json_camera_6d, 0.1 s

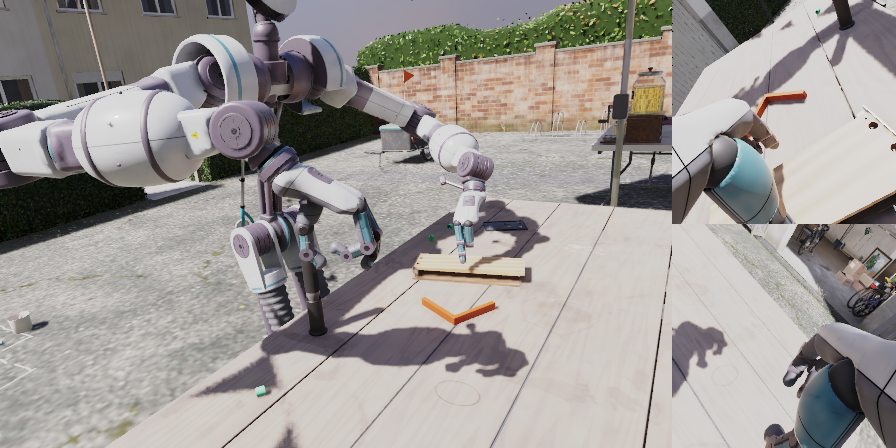R 8 61 705, 10 95 31, 97 -3 -24, 34, tips 25 24 146, 25 99 151, 7 57 115. L 385 75 1312, 12 95 30, 37 -32 87, 84, tips 22 14 152, 22 -128 153, 8 -54 93. Base. Camera 1352, -11 -95 -31
{"right": {"position": [0.008, 0.061, 0.705], "rotation": [0.214, -0.321, 0.922, 0.971, -0.030, -0.236], "gripper": 0.034, "thumb": [0.025, 0.024, 0.146], "index": [0.025, 0.099, 0.151], "middle": [0.007, 0.057, 0.115]}, "left": {"position": [0.385, 0.075, 1.312], "rotation": [-0.923, -0.007, 0.385, 0.366, -0.324, 0.872], "gripper": 0.084, "thumb": [0.022, 0.014, 0.152], "index": [0.022, -0.128, 0.153], "middle": [0.008, -0.054, 0.093]}, "base": [0.000, 0.000, 0.000]}

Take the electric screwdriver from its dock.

{"right": {"position": [0.008, 0.061, 0.705], "rotation": [0.214, -0.321, 0.922, 0.971, -0.030, -0.236], "gripper": 0.108, "thumb": [0.023, -0.010, 0.153], "index": [0.033, 0.127, 0.155], "middle": [0.008, 0.123, 0.155]}, "left": {"position": [0.385, 0.075, 1.312], "rotation": [-0.923, -0.007, 0.385, 0.366, -0.324, 0.872], "gripper": 0.085, "thumb": [0.022, 0.014, 0.152], "index": [0.022, -0.129, 0.153], "middle": [0.008, -0.055, 0.093]}, "base": [0.000, 0.000, 0.000]}
